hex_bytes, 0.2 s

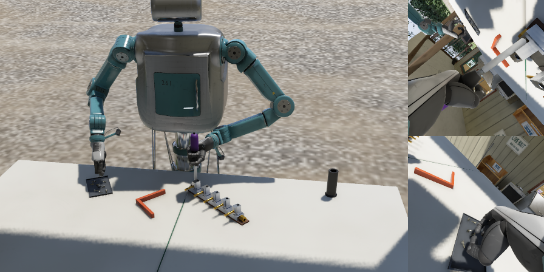R -453 1032 1793, 5 100 -3, -1 -3 -100, 2, tips 18 35 106, 18 59 108, 7 44 74. L -54 913 1667, -4 10 -99, 100 7 -4, 0, tips 35 -63 103, 20 -36 69, 5 -37 67. Base. Camera 1841, -1 43 90, 100 2 0

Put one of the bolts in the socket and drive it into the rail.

77D7A48147DA79481CFAF80080080080080080080080080081B80C80C800800800FFF800800800800800800800800800800800800
